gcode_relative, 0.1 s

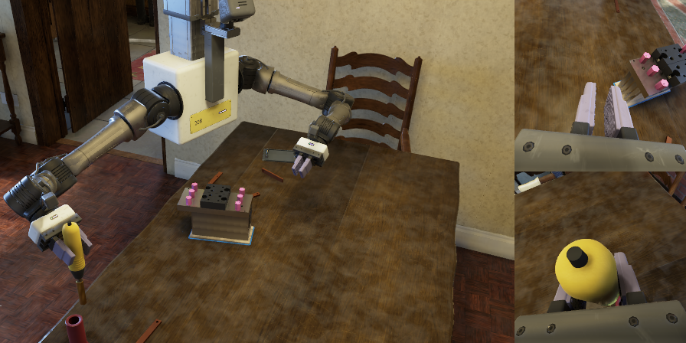R 423 -767 296, 88 8 -48, 9 -100 0, 35. L 515 -52 232, 8 -87 -48, -100 -9 0, 15. Base. Camera 1276 -1222 1046, -53 67 -51, 77 64 4

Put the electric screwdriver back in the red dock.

T1 G91 G1 X-1.9 Y-5.9 Z-3.5 A0.1 B0.0 C-1.4 S19.6
